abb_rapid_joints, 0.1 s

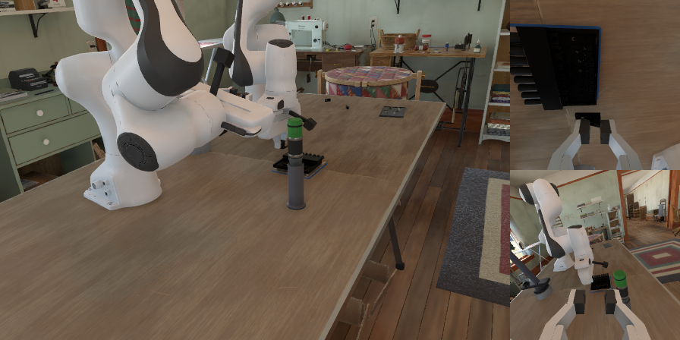R joints -39 7 3 137 62 113 -134, 443 -391 1071, 2 100 8, 97 0 -26, 21. L joints 54 19 0 136 7 23 45, 363 -59 852, -1 -7 -100, -5 -100 7, 11. Camera 875 -1063 1251, -47 79 -39, 87 49 -6
T_ROB_R: MoveAbsJ [-38.9,7.5,3.0,137.3,62.4,112.8,-134.0], vmax, fine, tool0;
T_ROB_R: g_MoveTo 21.4;
T_ROB_L: MoveAbsJ [54.3,19.0,-0.1,135.6,6.9,23.1,45.4], vmax, fine, tool0;
T_ROB_L: g_MoveTo 11.2;

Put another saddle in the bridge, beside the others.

T_ROB_L: MoveAbsJ [56.9,23.3,-2.3,134.2,2.9,23.3,48.5], vmax, fine, tool0;
T_ROB_L: g_MoveTo 7.8;
